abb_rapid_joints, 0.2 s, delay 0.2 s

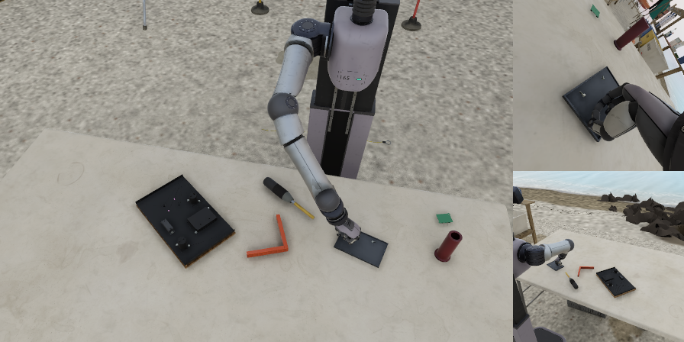R joints 80 10 54 62 132 27 126, 510 56 13, -2 -10 -99, 17 98 -10, 0, tips 15 33 90, 16 44 91, 6 37 55, -9 35 49. Torso joints 829. Base. Camera 1225 -71 1125, -64 -14 -76, -21 98 -1
MoveAbsJ [80.0,10.5,53.5,62.2,132.0,27.4,125.7], vmax, fine, tool0;
g_MoveTo 0.0;
Set_thumb [14.9,33.3,89.7];
Set_index [15.8,44.3,91.1];
Set_middle [5.6,37.5,54.9];
Set_ring [-8.8,35.0,48.8];
Set_torso [828.9];
Set_base [0.0,0.0,0.0];

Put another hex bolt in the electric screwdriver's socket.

MoveAbsJ [85.8,12.1,52.3,68.2,131.7,27.7,129.7], vmax, fine, tool0;
g_MoveTo 0.4;
Set_thumb [15.0,35.3,89.2];
Set_index [15.9,42.7,90.2];
Set_middle [5.6,36.5,56.6];
Set_ring [-8.8,34.7,50.6];
